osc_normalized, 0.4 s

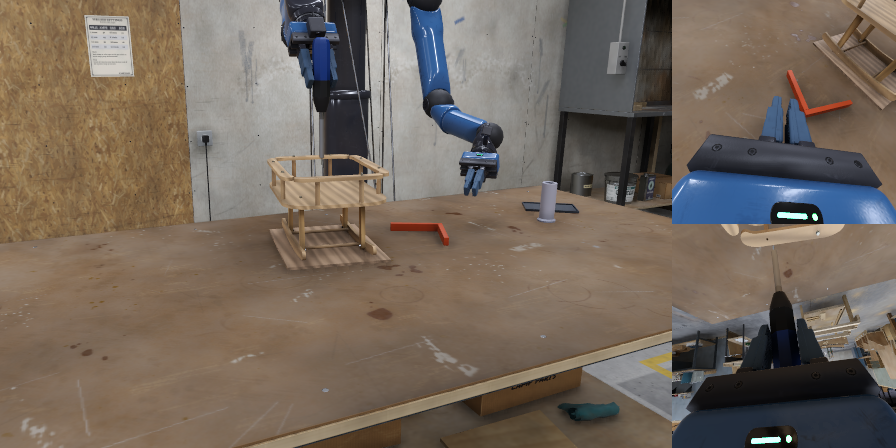R 862 -312 384, 62 4 -78, -7 100 0, 36. L 673 119 106, 66 -55 -51, -64 -77 0, 10. Base. Camera 1982 -561 406, -94 23 -26, 24 97 0

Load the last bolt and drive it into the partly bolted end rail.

[0.007, -0.049, -0.107, 0.000, -0.008, -0.024, 0.99, 0.000, 0.000, 0.000, 0.000, 0.000, 0.000, 0.79, 0.000, 0.000, 0.000]
